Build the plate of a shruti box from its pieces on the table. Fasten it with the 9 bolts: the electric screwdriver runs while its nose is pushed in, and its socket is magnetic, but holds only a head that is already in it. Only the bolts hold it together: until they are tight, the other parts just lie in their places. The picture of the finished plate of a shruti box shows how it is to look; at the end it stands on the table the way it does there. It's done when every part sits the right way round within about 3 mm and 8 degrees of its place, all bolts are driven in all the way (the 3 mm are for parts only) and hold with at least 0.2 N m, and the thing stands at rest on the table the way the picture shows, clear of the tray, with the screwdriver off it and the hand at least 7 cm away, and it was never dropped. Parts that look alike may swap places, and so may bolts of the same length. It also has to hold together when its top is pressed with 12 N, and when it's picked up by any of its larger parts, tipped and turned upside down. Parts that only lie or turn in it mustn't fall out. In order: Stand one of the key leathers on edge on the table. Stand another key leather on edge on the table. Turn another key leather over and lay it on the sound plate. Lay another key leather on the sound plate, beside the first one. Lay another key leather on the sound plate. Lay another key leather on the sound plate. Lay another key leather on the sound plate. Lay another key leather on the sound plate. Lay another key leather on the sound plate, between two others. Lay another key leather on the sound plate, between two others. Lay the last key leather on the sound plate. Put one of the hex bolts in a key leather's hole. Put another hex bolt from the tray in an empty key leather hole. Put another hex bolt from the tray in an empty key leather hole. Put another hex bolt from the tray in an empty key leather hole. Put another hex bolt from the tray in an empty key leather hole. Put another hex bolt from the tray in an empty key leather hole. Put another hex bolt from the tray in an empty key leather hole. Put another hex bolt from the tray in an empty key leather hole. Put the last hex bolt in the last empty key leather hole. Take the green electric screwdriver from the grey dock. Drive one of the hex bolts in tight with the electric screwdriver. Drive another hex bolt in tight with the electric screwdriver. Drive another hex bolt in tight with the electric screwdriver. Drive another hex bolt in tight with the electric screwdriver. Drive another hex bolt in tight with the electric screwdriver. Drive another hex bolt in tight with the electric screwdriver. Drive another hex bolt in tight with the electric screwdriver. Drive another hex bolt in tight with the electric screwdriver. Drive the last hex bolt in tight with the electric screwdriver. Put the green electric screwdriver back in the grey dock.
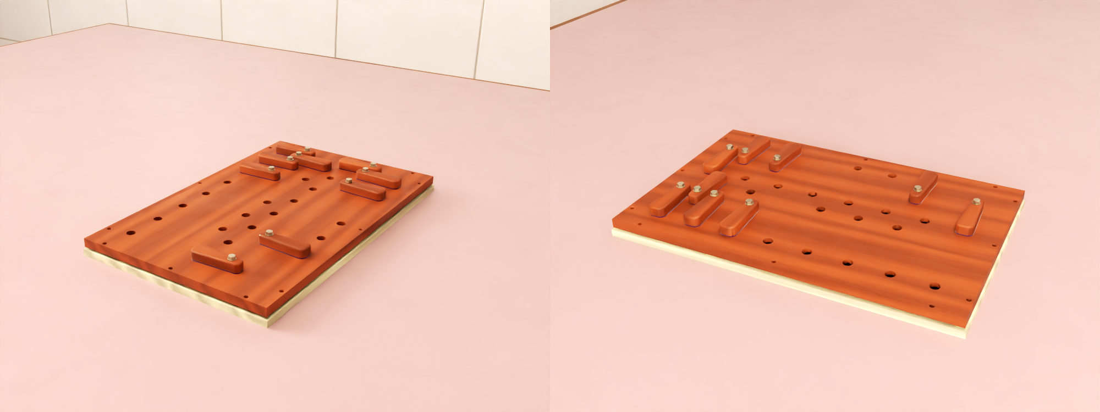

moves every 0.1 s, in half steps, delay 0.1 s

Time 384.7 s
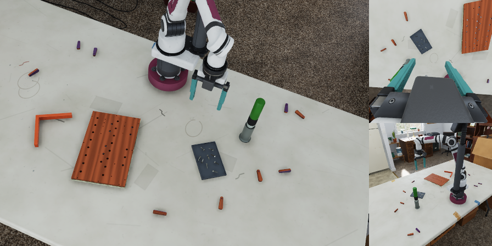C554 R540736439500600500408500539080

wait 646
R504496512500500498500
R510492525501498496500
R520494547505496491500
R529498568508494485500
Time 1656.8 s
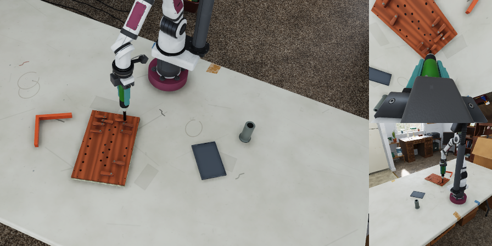C554 R473775469499600500446499584034

hold
hold
hold
hold
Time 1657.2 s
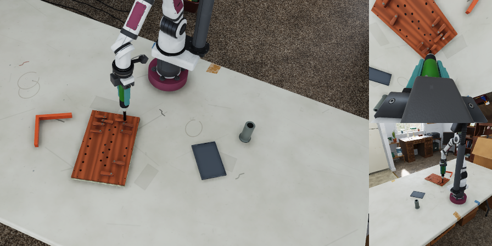C554 R473775469499600500446499584034

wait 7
R500502500
R500496500
R502496498502500502500
R505498493507500503500
R507500491509500507500
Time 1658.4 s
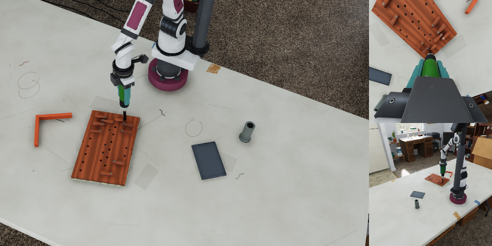C554 R474774468499600502446498584034

R508502489511500506500
R510502486513500508500
R512502484513500508500
R514504484513500508500
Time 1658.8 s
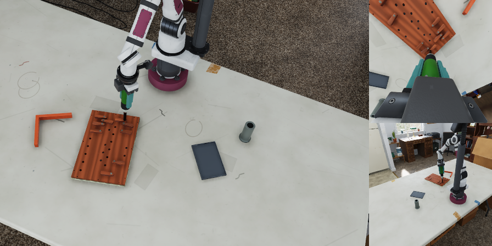C554 R476774466492599511447487584034

R513504482516500510500
R513504482515500508500
R513504482513500508500
R512504484511500508500
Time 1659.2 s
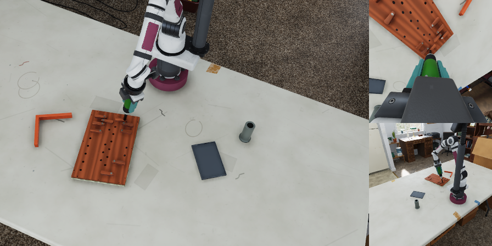C554 R478775462486597522448474581034

R512502484511500506500
R508500487509500507500
R506498489507500505500
R505494491505498503500
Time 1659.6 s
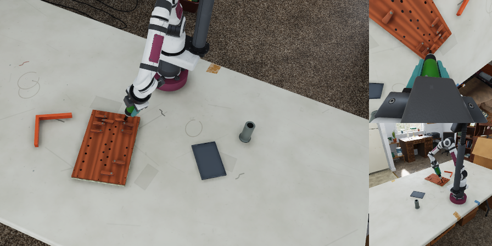C554 R480776459480593531451463578034

R503488491
R505480491
R507474491
R507472491
